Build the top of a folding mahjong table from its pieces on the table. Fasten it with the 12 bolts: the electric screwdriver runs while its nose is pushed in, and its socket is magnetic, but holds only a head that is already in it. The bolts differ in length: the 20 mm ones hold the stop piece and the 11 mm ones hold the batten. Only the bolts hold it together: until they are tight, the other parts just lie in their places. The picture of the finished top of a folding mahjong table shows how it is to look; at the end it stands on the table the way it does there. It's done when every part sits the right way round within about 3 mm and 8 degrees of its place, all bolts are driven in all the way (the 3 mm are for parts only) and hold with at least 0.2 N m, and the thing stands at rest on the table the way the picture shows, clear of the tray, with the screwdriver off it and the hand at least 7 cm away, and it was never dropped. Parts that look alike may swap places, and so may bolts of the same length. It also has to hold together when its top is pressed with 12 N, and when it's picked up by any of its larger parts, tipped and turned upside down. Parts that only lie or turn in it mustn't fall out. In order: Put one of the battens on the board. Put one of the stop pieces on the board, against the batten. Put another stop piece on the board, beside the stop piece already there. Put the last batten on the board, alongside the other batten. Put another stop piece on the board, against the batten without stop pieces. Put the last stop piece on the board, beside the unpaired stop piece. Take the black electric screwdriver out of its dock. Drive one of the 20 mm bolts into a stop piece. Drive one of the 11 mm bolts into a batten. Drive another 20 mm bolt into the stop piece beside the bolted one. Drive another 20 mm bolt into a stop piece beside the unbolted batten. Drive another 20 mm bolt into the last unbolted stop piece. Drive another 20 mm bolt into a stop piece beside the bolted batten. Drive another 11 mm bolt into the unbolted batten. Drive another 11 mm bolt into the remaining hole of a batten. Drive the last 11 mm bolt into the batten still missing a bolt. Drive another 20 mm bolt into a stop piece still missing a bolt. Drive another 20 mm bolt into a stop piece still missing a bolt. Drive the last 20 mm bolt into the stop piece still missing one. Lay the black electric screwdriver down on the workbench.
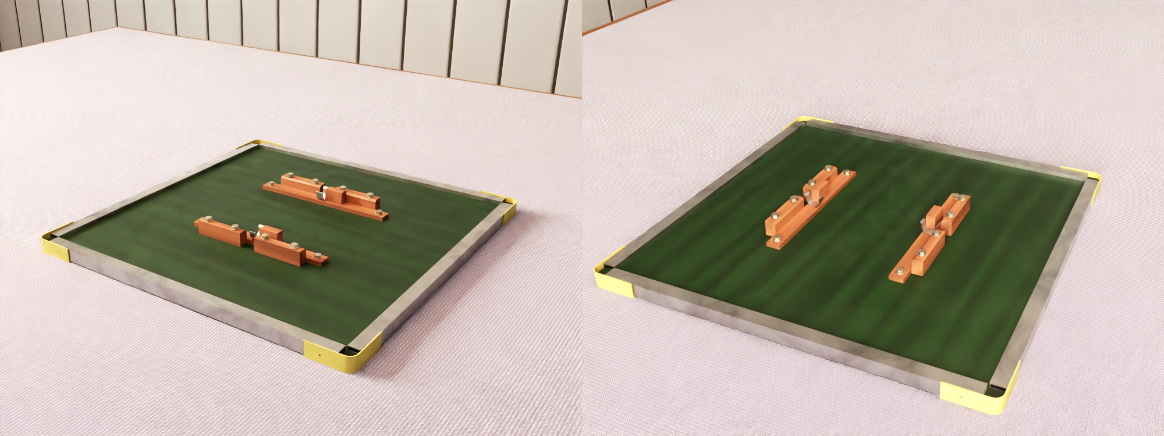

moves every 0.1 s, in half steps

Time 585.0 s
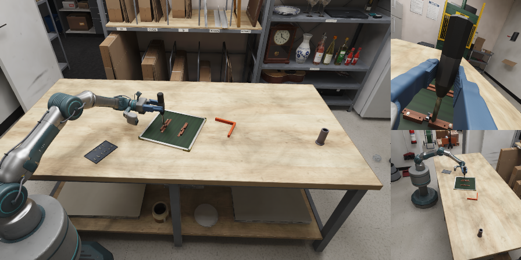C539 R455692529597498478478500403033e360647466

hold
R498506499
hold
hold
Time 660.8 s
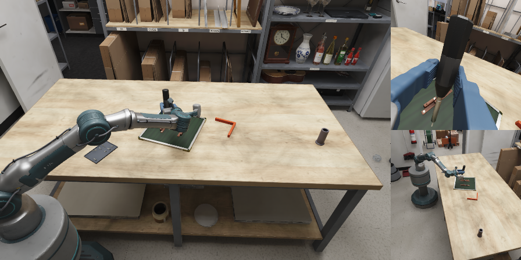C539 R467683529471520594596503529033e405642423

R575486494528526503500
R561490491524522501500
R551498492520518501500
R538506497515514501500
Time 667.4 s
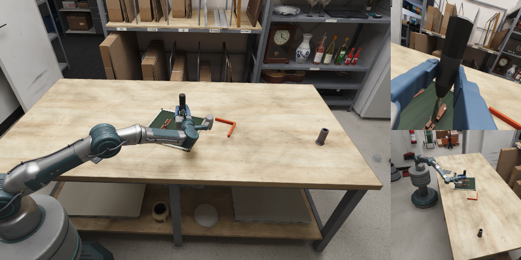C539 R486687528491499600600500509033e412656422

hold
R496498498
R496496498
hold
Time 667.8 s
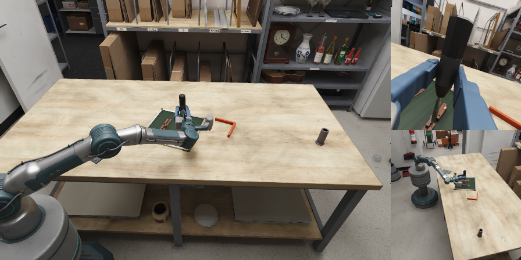C539 R486688528491499600600500509033e412657422

hold
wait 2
R496496498
R496498498
R496500498
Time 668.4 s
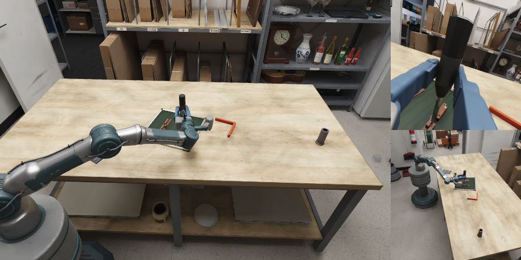C539 R486688528491499600600500509033e412657422

hold
hold
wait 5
R497498496
R497502496
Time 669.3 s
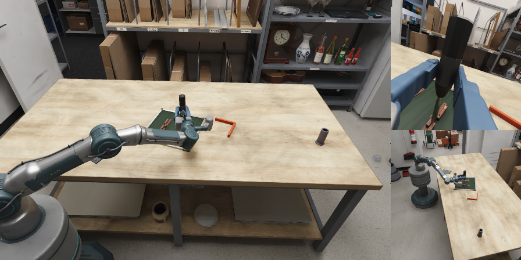C539 R486688528491499600600500509033e412657423

R497504496
R498504499
R498502499
R496502498
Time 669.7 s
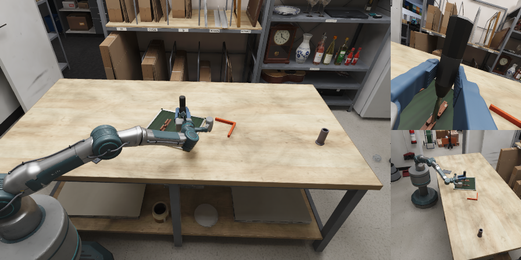C539 R486690528491499600600500509033e412658423

R495500497
R496500498
R497500496
R497500496
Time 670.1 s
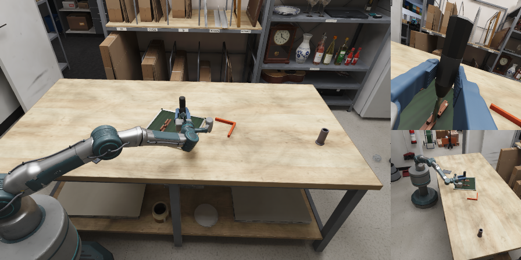C539 R486691528490499600600500510033e412659423

R497502496
R497506496
hold
hold
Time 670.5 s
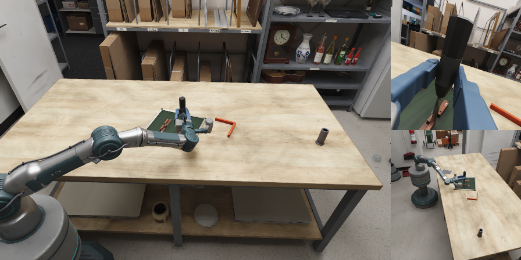C539 R486692527491498600600500509033e413659423

R496504498
hold
hold
hold
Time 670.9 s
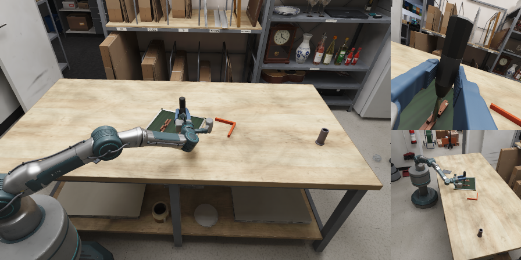C539 R486692527491498600600500509033e413659423

R496504498
hold
R496506498
hold
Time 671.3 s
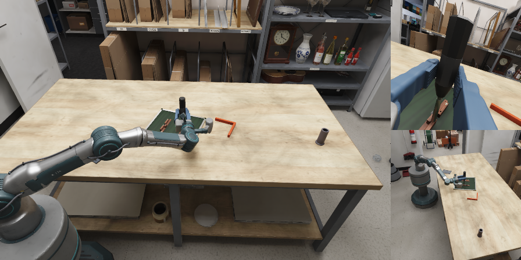C539 R486692528491498600600500509033e413659423

hold
hold
hold
hold
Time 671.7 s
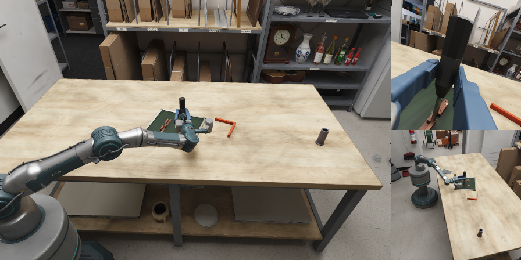C539 R486692528491498600600500509033e413660423

hold
hold
R497506496
R497510496
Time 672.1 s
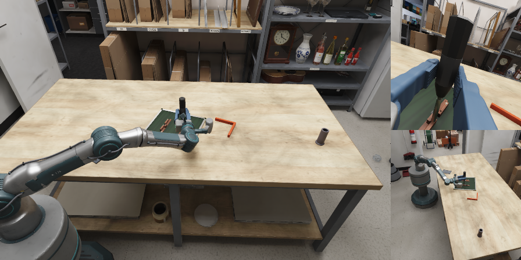C539 R486692528491498600600500509033e413660423

hold
R498508499
hold
hold
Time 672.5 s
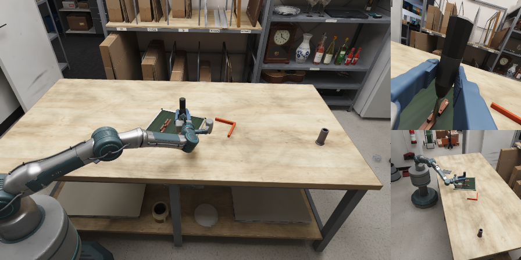C539 R486693528490498600600501510033e413661423

hold
hold
R496506498
hold
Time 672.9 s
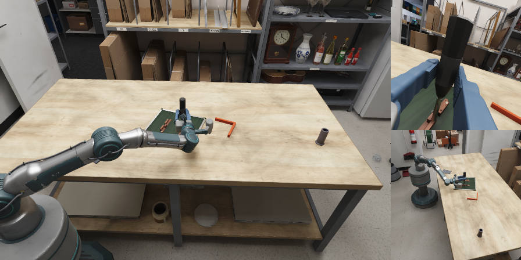C539 R486693528491498600600501509033e413661423

hold
hold
hold
R496506498
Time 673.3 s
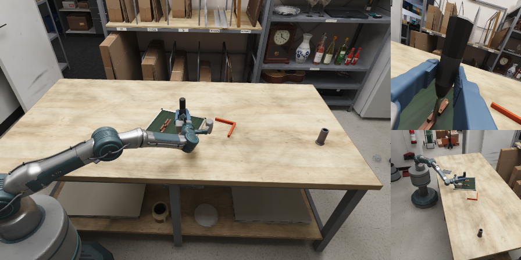C539 R486693528491498600600500509033e413661423

hold
hold
hold
hold
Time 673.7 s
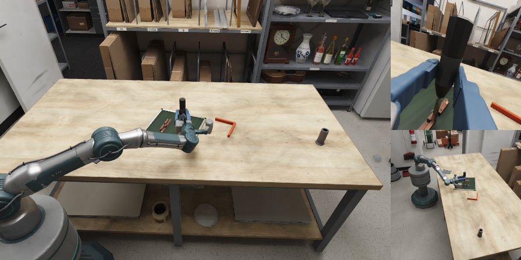C539 R486693528491498600600500509033e413661423

R496506498
hold
hold
R496506498
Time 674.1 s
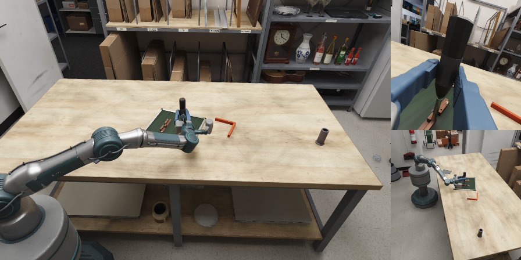C539 R486694528491498600600500509033e413661423

R497506496
hold
R499506497
R498506499
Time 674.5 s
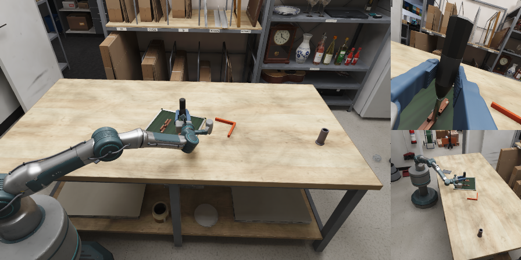C539 R486694527491498600600501510033e413661423

hold
R496506498
hold
R496506498
